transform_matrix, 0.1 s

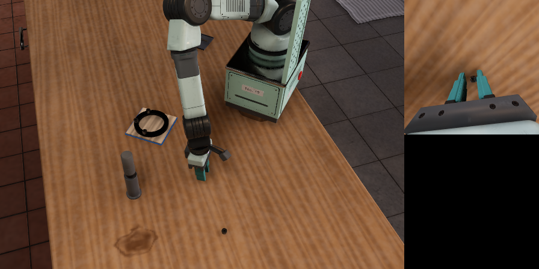R 38 405 781, -8 -2 -100, -16 99 -1, 26. Camera -339 1163 1928, 30 -59 -75, -89 -45 0
matrix: -0.984 -0.157 -0.084 0.038 -0.155 0.988 -0.020 0.405 0.086 -0.007 -0.996 0.781; gripper: 0.026

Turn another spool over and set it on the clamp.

matrix: -0.956 -0.149 -0.253 0.041 -0.142 0.989 -0.046 0.406 0.257 -0.008 -0.966 0.783
